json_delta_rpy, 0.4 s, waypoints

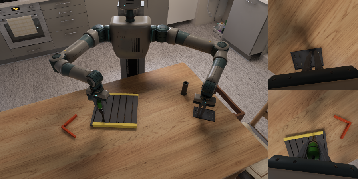R 662 -157 161, 0 0 -100, -34 -94 0, 37. L 581 492 26, 0 0 -100, -27 -96 0, 9. Base. Camera 1431 92 1114, -70 -4 -71, -4 100 -2

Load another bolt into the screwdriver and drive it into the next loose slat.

{"right": {"position": {"x": -0.1, "y": -0.2, "z": -6.1}, "rotation": {"roll": 0.0, "pitch": 0.1, "yaw": 0.0}, "grip": 0.21}, "left": {"position": {"x": -0.8, "y": -1.4, "z": -3.5}, "rotation": {"roll": -0.1, "pitch": 0.1, "yaw": -0.5}, "grip": 0.08}}
